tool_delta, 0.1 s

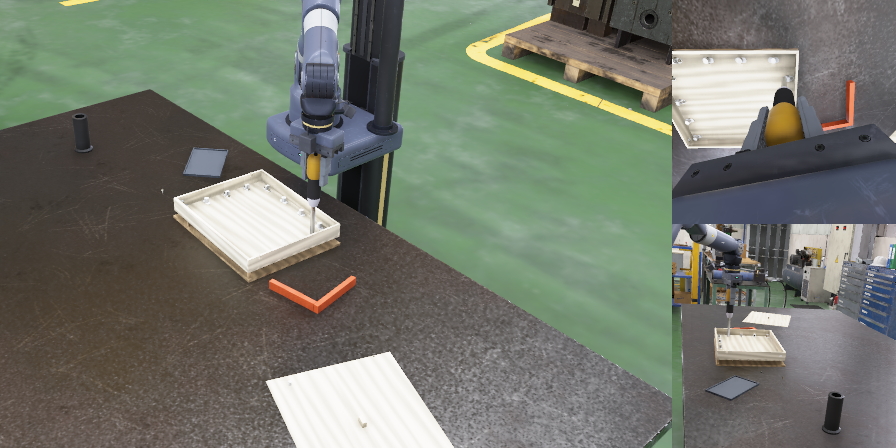R 2 878 1571, 0 100 0, 83 0 -56, 36. Base. Camera 1062, 3 54 84, 100 -5 0

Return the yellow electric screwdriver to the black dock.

R501499496501500500464 B500500500
